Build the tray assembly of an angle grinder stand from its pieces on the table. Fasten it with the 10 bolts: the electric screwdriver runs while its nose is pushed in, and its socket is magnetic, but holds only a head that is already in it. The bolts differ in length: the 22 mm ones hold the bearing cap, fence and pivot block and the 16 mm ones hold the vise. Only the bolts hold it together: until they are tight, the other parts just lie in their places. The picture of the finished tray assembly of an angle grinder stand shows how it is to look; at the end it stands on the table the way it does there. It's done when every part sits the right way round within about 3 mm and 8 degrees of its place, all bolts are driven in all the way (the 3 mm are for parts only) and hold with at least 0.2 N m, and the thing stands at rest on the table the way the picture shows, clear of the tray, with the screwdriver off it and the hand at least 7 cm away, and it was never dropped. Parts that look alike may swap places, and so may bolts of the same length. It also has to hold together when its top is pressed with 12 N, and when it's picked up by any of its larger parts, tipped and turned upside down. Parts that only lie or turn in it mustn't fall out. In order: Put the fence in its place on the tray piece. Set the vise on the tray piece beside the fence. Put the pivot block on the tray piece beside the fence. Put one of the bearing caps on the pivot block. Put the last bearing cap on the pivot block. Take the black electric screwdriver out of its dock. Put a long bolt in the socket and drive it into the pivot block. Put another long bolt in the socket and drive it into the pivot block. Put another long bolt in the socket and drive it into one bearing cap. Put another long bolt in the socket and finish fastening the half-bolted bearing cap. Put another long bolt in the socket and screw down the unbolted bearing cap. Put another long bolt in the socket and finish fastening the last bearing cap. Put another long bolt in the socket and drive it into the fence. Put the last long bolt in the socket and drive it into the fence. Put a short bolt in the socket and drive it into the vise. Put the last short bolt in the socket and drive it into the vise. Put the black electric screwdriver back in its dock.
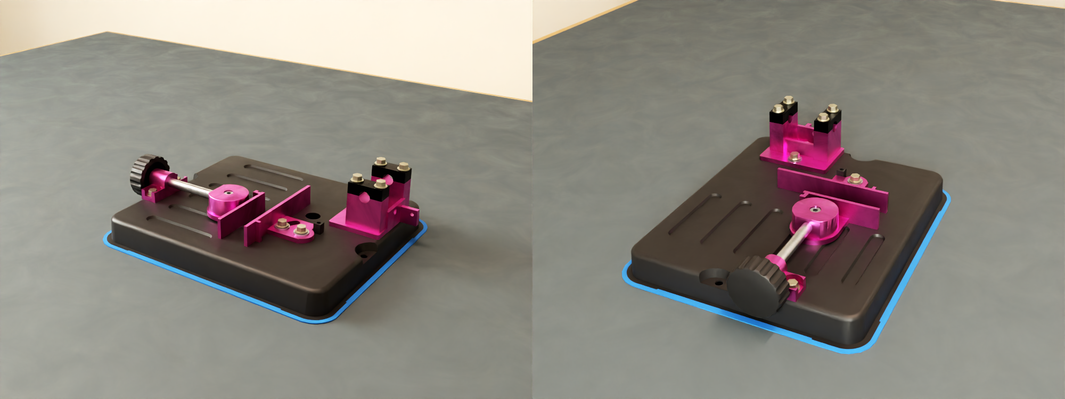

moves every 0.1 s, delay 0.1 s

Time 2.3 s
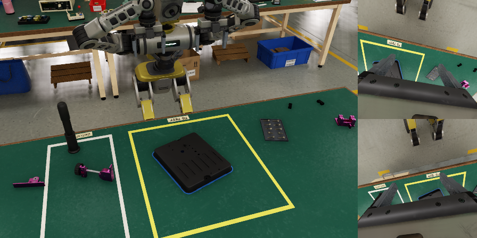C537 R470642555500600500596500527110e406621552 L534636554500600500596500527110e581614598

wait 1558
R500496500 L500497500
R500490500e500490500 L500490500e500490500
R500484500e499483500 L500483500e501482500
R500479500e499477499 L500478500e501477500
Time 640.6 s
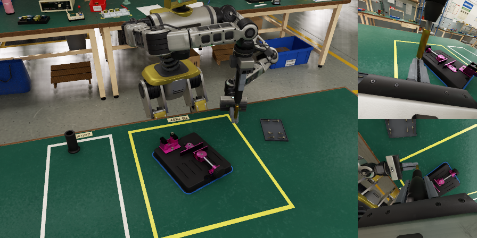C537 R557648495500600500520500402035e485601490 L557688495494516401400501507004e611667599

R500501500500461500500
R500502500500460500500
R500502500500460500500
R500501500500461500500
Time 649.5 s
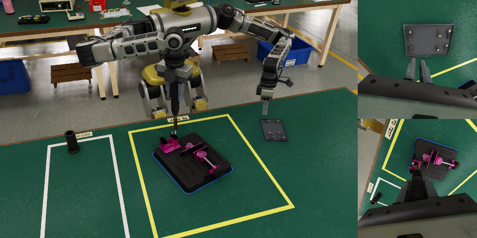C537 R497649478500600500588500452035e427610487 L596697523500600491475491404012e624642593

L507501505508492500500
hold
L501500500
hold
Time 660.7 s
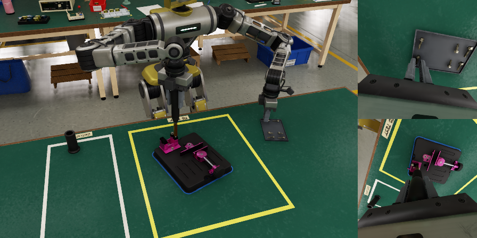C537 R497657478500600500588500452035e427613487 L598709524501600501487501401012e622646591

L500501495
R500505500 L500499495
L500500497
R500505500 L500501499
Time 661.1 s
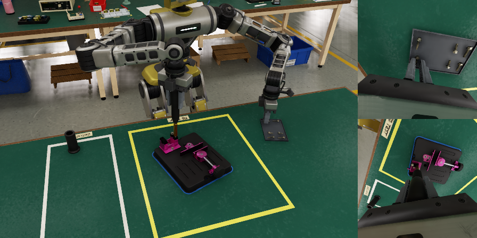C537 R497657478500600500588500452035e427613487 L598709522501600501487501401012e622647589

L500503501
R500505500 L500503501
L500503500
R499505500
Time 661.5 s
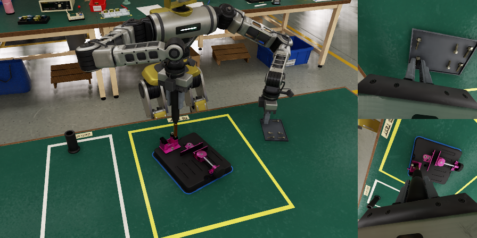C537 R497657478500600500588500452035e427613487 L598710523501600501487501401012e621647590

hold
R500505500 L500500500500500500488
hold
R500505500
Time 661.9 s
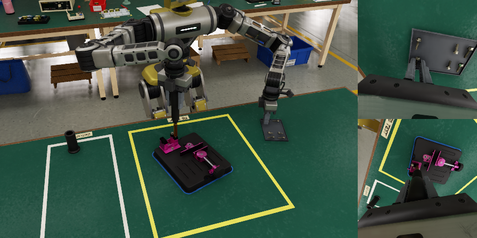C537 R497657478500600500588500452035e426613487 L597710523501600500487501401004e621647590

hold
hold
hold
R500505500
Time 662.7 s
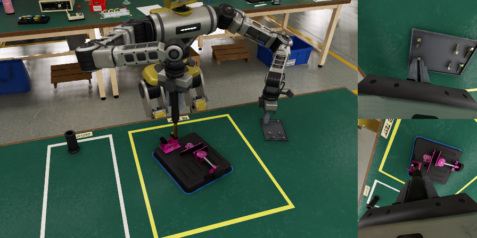C537 R497658478500600500588500452035e426614487 L598710523501600500487501401004e621647590

hold
hold
R500505500
hold
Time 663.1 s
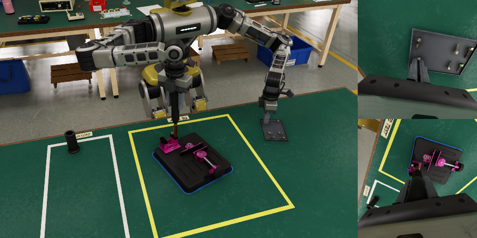C537 R497658478500600500588500452035e426614487 L598710523501600500487501401004e621647590

hold
hold
R500505500
hold
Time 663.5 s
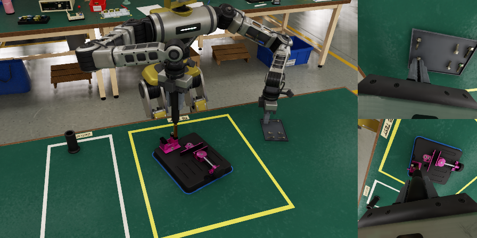C537 R497658478500600500588500452035e426614487 L598710523501600500487501401004e621647590

R500505500
hold
hold
R500505500
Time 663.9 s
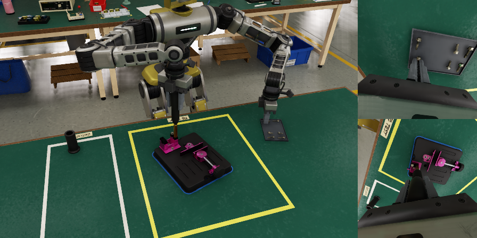C537 R497658478500600500588500452035e426614487 L598710523501600500487501401004e621647590

hold
hold
hold
R500505500
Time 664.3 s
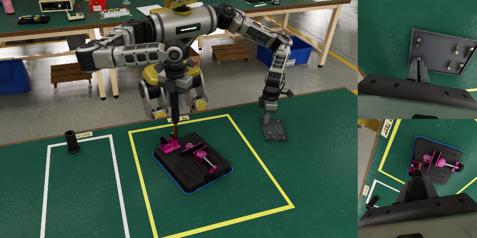C537 R497659478500600500588500452035e426614487 L598710523501600500487501401004e621647590

hold
hold
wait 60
R500504500 L500497499
R500502500 L499492499
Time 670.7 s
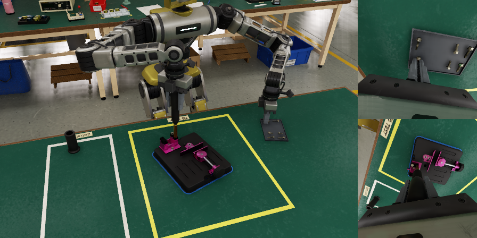C537 R497659478500600500588500452035e426614487 L597710523501600501487501401004e621647590

R500499500e499496501 L497487498498502500500
R500495500 L493484496494506500500e504492504
R500489500 L488484492490511500500
R500482500 L483487487486514499500
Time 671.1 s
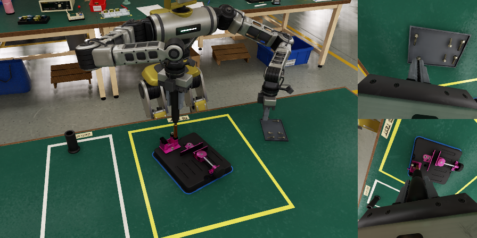C537 R497656478500600500588500452035e426611487 L595703521501600492479492403004e623644591

R500478500 L479492485483517498500
R500479500 L476494483481520497500
R500484500 L474495482481521495500
R501488500 L474495482480520494500
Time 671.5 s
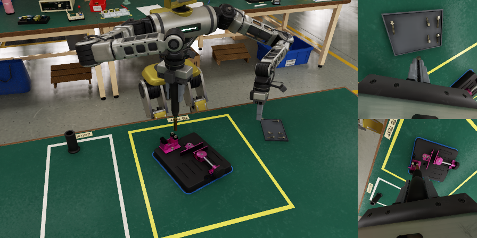C537 R497648478500600500588500452035e427608487 L585700513500594466452470418004e623646593

R507492502 L474494482479519492500
R514494505 L475493483479518491500
R525495508 L474492484480518490500
R535495511 L475492484480517488500
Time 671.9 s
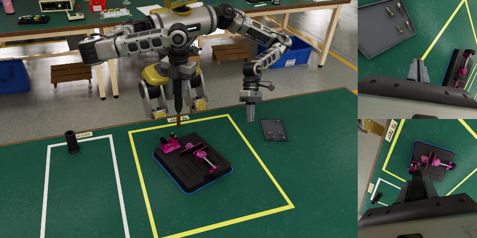C537 R503645480500600500588500452035e433607486 L573697506498580439427457446004e621649594

R544494513 L475493484479515487500
R549492514 L476492483479514486500
R551491513 L476492483479514485500
R550491512 L476492484479512484500
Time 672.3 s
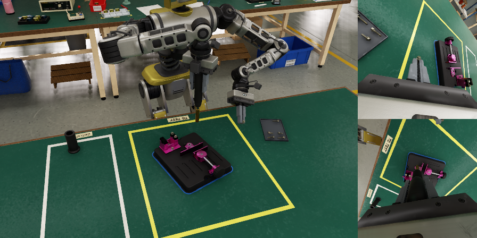C537 R523643485499600500588500452035e453603483 L562694499496558419410462478004e618656593

R547493512 L476492485479510483500
R543495512 L475491486479509482500
R534500510 L476491487480508482500
R525505507 L478491488481506483500
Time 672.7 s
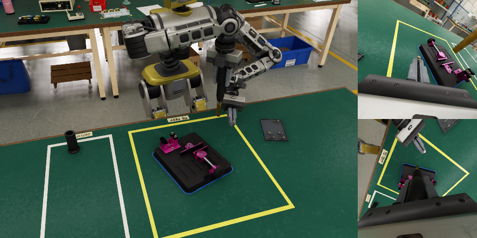C537 R542641490500600500588500452035e472601486 L552690493495532405401483500004e610665590

R514509504 L482493490485505486500
R506509501 L488495493489503489500
R501506500 L493497496493502494500
L497498498497501498500
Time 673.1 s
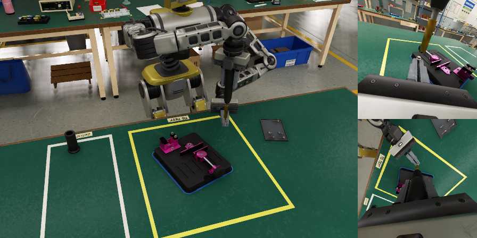C537 R546645491500600500588500452035e475603486 L546688490494515401400500506004e606670588

L500499500
hold
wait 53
R500500500
R500502500
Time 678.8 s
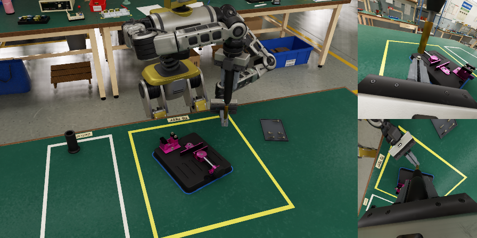C537 R546645491500600500588500452035e475603486 L546688490494515401400500507004e606670588

R500504500
R500505500
R499505500
R499504499
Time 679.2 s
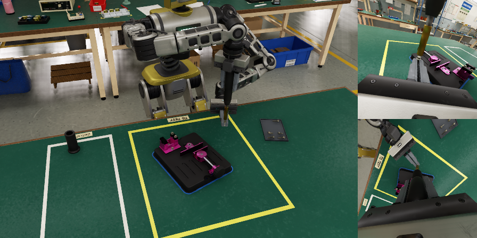C537 R546647491500600500588500452035e475604486 L546688490494515401400500507004e606670588

R500502499
R500502500
R500502500500506500500
R500501500500521500500
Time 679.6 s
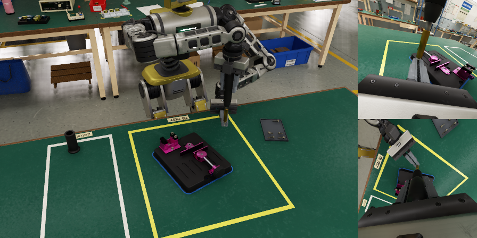C537 R546648490500600500587500451035e475605486 L546688490494515401400500507004e606670588

R500500500500534500500e499494501
R500499501499539500500
R500499501499540500500
R501500500499539500500
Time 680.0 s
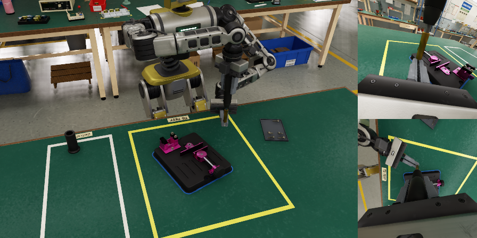C537 R546649490500600500553500415035e474603486 L546688490494515401400500507004e606670588

R501500500500539500500
R500500500499540500500
R500500500499530500500
R500500500499505500500
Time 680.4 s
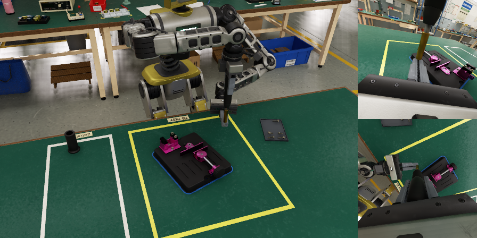C537 R546649491500600500499500400035e475602486 L546688490494515401400500507003e606670588

R500500499500489500500
R500500500500490500500
hold
R500500500
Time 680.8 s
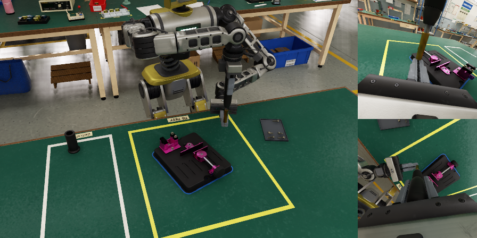C537 R546649490499600500506500400035e475602486 L546688490494515401400500506004e606670588

hold
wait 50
L500499500500500500515
L500499500500500500508
hold
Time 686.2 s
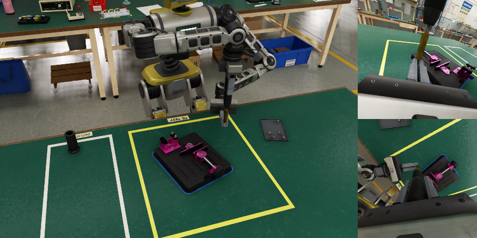C537 R546650490499600500506500400035e475602486 L546688489494515401400500507017e606670588

hold
R500498500 L500501502
R500495500 L501500505
R499491500 L502500510501499501500
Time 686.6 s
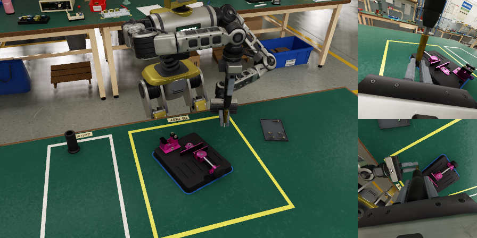C537 R546650490499600500506500400035e475602486 L546688490494515401400500507012e606670588

R495489499 L506500514503499503500e508494508
R487489496 L511501516507498506500
R475490492 L518502515512497510500
R465492489 L523504514515495514500
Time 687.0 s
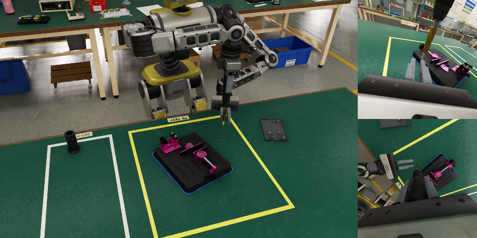C537 R542646489500600500506500400035e469601485 L549688496495523403400493504012e611666593

R457496486 L527505514518493516500
R453499483 L529506513520492517500
R451500482e451503499 L530507513521491517500
R450500483 L530507513521489517500
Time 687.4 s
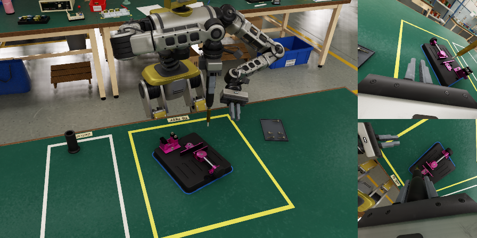C537 R523644483500600500506500400035e449602484 L561690502496547412405471489012e619655598

R450500484 L529507514521488516500
R450500484 L529506514521487515500
R451500484 L530506514521485514500
R456501485 L530505514521484513500
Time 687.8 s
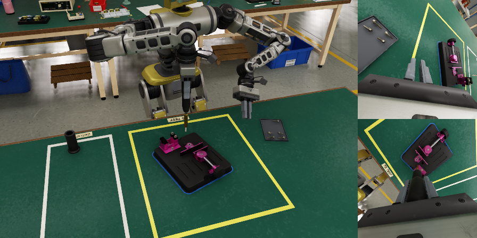C537 R501645476500600500506500400035e429605487 L574693507497571430418458460012e624645600

R466504488 L529505514521484512500
R475507492 L530505515521483510500
R486508496 L529506515521482509500
R494507498 L528506515520481507500
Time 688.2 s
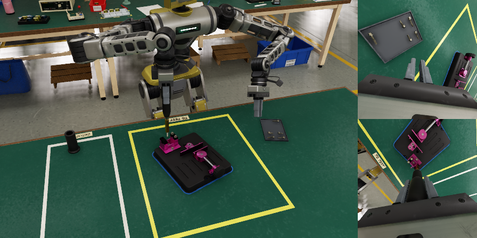C537 R487647472500600500506500400035e419608491 L588695513499589455439463429012e626640600

L529505515520480506500
L529504515520480504500
R501499500 L527503515519482503500
L524503514517484502500
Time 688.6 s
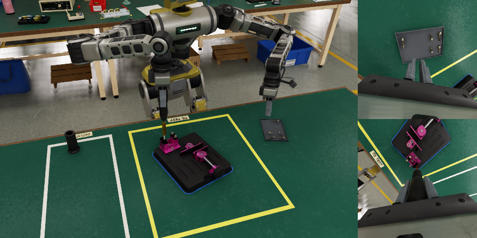C537 R487649471499600500506500400035e419609491 L600697520500599483466484407012e626638596

L519502510513487501500
L513502506509490500500
L507501503
hold
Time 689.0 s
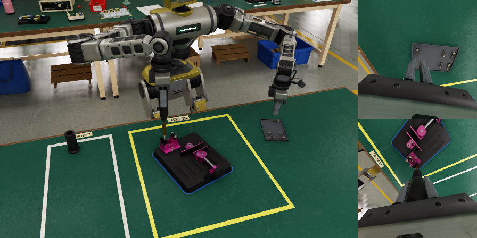C537 R487649471499600500506500400035e419609491 L607698523500600500483500401012e625638593

hold
hold
hold
hold
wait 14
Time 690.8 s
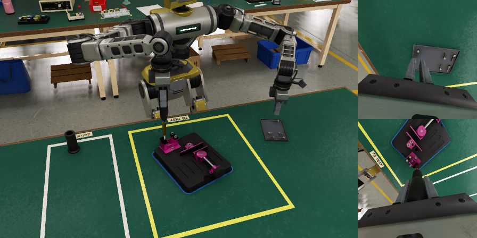C537 R487649471499600500506500400035e419609491 L608698524501600500483500401012e625638593

hold
hold
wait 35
R500500501
R501501501
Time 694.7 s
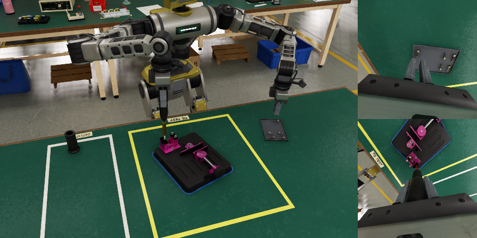C537 R487649471499600500506500400035e419609491 L608698524501600500483500401012e625638593

R501503501
R501504501
R501504501
R500504500
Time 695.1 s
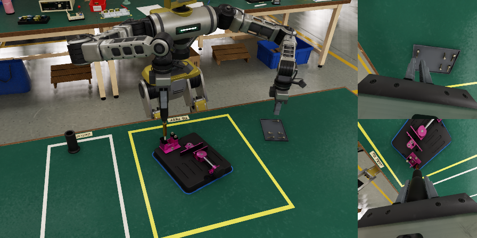C537 R487651472500600500506500400035e419610491 L608698524501600500483500401012e625638593

R500503500e499498501
R500502500
R500500500
R500500500
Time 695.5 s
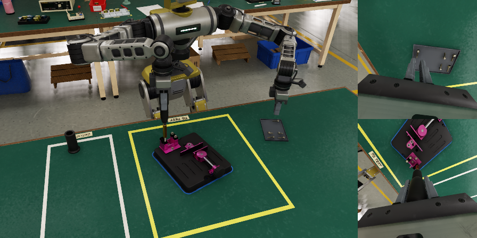C537 R487653472499600500506500400035e419609491 L608698524501600500483500401012e625639593

hold
hold
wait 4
R500500500
R499501500
